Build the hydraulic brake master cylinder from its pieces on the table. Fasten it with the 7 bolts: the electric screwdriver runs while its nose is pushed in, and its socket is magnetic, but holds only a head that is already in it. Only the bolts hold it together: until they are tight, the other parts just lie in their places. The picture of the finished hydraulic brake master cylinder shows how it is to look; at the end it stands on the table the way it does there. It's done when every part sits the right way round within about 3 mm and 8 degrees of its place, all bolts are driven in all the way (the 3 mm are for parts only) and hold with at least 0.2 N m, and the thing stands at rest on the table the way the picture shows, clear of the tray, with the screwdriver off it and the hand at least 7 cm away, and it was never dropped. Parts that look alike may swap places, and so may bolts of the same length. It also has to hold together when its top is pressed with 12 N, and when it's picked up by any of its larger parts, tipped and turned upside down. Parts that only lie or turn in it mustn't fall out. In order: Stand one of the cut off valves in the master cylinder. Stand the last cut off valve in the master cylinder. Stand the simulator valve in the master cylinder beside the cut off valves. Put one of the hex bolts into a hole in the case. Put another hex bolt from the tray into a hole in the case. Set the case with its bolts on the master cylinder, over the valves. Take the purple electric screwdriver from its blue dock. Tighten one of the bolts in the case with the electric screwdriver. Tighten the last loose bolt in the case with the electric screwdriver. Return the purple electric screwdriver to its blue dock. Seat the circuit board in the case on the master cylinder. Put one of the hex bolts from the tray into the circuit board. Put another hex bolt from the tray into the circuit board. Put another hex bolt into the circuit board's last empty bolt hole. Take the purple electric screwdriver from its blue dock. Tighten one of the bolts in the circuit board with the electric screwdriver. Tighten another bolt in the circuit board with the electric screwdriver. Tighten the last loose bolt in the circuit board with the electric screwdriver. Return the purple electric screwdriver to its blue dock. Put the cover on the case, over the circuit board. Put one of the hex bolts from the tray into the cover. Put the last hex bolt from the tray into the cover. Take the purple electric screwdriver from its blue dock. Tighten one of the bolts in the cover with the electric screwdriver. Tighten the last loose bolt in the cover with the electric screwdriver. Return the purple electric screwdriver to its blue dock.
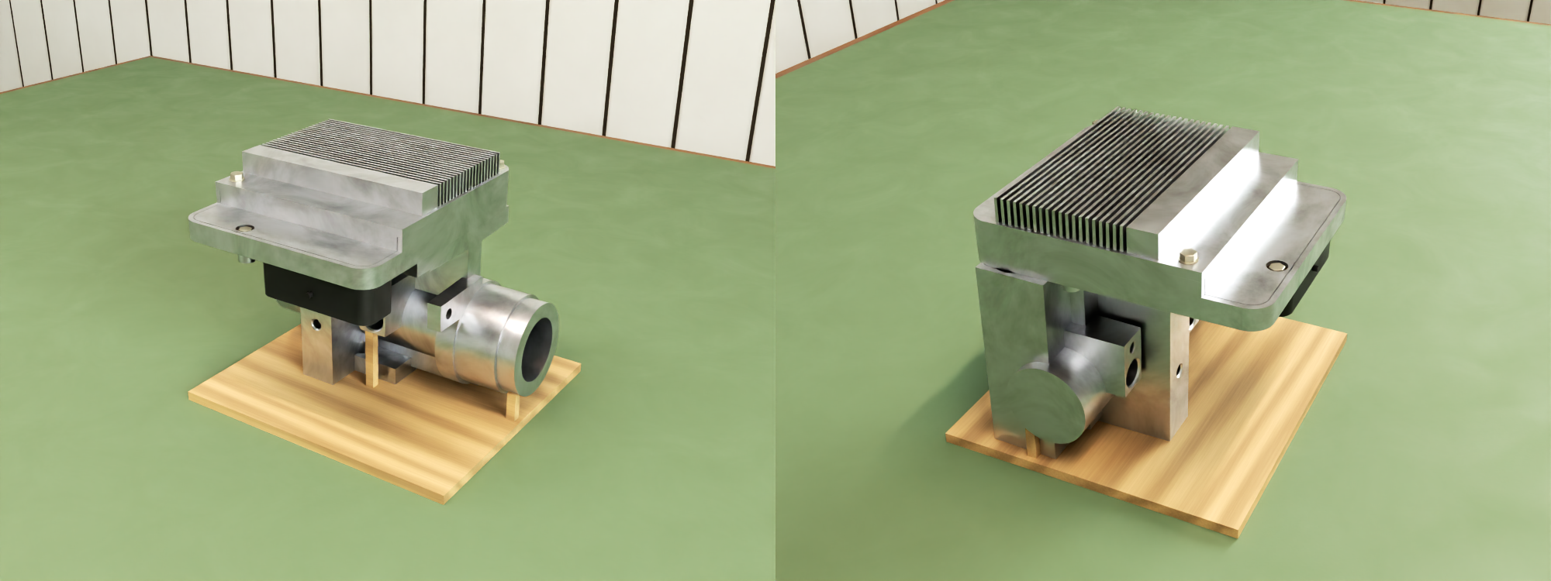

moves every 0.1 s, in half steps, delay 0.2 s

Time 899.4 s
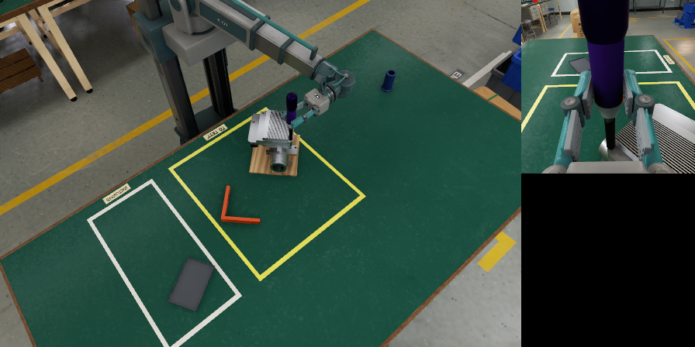C557 R514733453423500436436501577028e537729503

R498504500
R498504498
R500502498
hold
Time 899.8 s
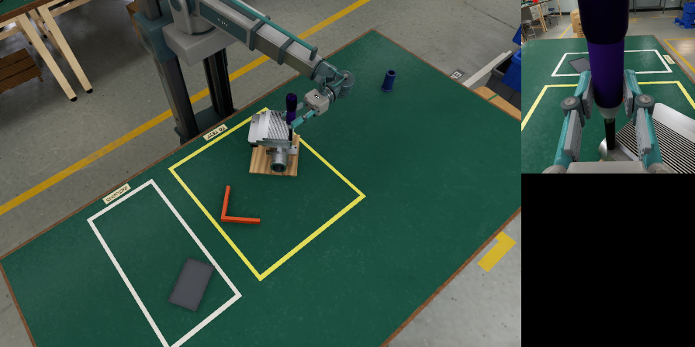C557 R513734453423500436436501577028e537729503

R502504498
R502504500
hold
hold
hold
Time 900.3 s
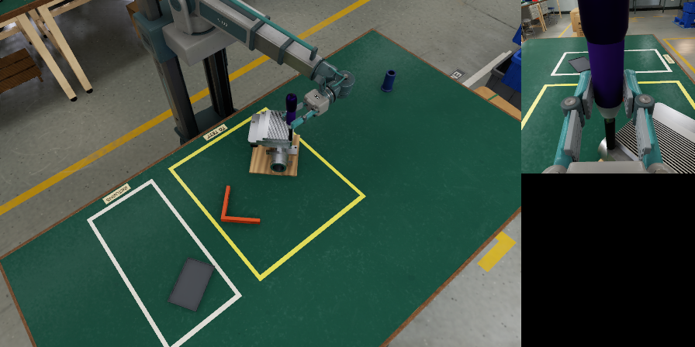C557 R513734453423500437437500577028e537729503

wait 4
R500504500
R500506500
R500508500
hold
hold
hold
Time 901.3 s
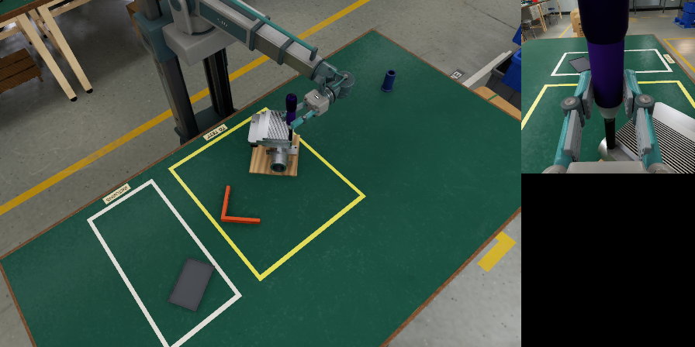C557 R513735453423500436436501577028e537730503

R500508498
hold
hold
hold
